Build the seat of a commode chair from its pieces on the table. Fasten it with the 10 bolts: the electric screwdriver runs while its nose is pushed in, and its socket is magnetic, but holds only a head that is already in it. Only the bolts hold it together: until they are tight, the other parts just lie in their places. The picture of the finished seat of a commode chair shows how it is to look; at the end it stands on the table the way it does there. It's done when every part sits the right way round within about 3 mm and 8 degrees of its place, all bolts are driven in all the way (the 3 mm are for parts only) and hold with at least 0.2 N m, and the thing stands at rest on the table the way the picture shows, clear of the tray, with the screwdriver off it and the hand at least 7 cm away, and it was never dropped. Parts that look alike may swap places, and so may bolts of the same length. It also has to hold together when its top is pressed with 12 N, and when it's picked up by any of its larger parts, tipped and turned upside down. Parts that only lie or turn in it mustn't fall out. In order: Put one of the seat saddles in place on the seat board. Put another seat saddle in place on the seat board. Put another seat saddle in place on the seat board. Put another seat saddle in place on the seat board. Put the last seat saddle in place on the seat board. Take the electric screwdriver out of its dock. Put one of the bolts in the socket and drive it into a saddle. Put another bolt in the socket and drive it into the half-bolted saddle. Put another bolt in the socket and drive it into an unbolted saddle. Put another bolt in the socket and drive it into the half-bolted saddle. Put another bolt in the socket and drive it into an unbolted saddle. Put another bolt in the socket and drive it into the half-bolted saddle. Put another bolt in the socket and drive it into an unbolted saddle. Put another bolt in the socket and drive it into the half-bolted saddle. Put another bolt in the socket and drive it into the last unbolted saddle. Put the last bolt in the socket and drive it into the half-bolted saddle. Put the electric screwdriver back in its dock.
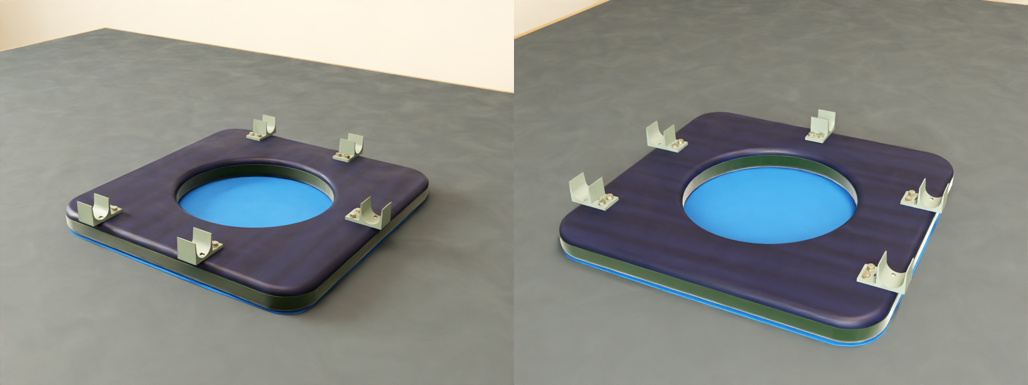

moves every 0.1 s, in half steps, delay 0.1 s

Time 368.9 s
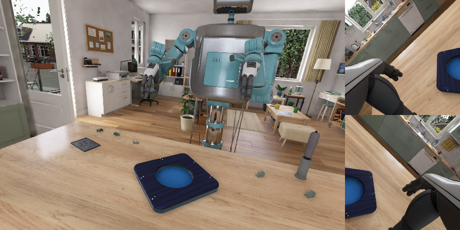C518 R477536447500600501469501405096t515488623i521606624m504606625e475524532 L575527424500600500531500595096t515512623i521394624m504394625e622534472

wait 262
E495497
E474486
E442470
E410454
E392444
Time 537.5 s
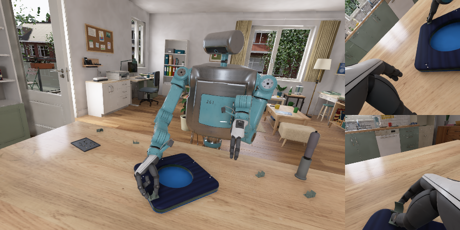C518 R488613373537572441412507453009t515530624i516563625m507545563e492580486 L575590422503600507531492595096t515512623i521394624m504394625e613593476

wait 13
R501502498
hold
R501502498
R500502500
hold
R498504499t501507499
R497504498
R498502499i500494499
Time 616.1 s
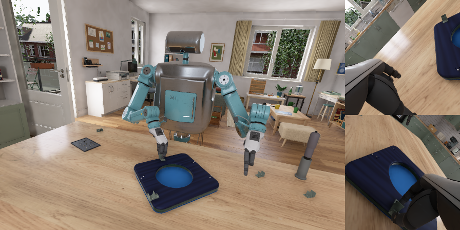C518 R493612437501600499549499413009t515530624i515563625m507545563e438587512 L580592396500600500540500592070t515511623i516396624m506456574e610583474

Rt500499500i500501500 L529510522500520500500t500488501i500512501
Rt500498500i500502500 L549514533500532500500t500488500i500513500
R500498500t500498500i500502500 L568518544500544500500t500490500i500511500
R500492500t500497500i500503500 L579522555500552500500t500489500i500512500e549484551
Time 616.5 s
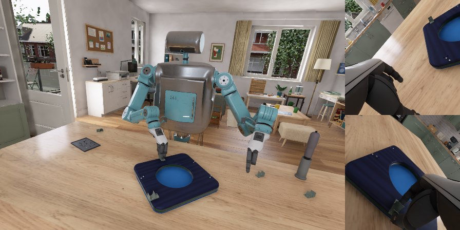C518 R493612437501600500549499413012t515528624i515565625m507545563e438587512 L590595403500600500559500581046t515496625i516413625m506456574e618581481

R499478498t500497500m500499502 L583522559500556500500t500488500i500512500
R497466499t500497500i500502500m500499506 L582522562502558499500t500490500i500511500
R487458501500504500500t500495500i500504500 L576526558502554499500t500490500i500505500
R467454506500508500500i500504500m499500506 L568532551502548499500t500502500
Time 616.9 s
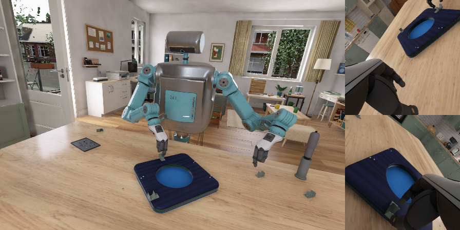C518 R492605437501600499548499412017t515524624i515569625m507544568e437586510 L607600416500600500586500551027t515483625i516426626m506456574e627577491

R443462510500512500500m499500506 L554536537502538499500t500494499i500510499m500500499
R421474515500516500500 L535540524502524499500t501482496i502522495m500500497
R408486519501522502500 L516536512500512500500t503469491i504530489m500500497
R400490520501524502500 L505528507t500502501i499491501m500500501
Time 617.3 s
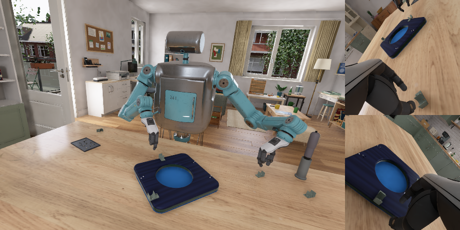C518 R474599441500600499535499406021t515521624i515572625m506544573e429584515 L615608422500600500595500533000t517462620i518450619m506456571e630575494

R397492519502524499500m500500501 L501516502
R395494520502524499500 L500508500
R395494520501524502500 Li499494501m500500501
R395492520501522502500
